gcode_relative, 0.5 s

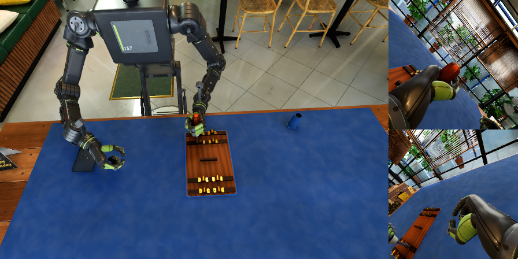R 537 -50 125, -8 90 -42, 100 8 -1, 2, tips 18 35 107, 18 60 108, 7 44 74, -10 40 66, -21 39 60. L 459 184 176, 64 -77 3, -76 -64 -11, 0, tips 35 -64 102, 20 -37 68, 6 -36 68, -9 -32 64, -22 -30 62. Base. Camera 860 225 824, -53 0 -85, 4 100 -2

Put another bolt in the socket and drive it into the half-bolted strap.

T1 G91 G1 X0.0 Y0.0 Z0.0 A0.0 B0.0 C0.0 S1.9
T2 G91 G1 X-0.3 Y1.5 Z3.9
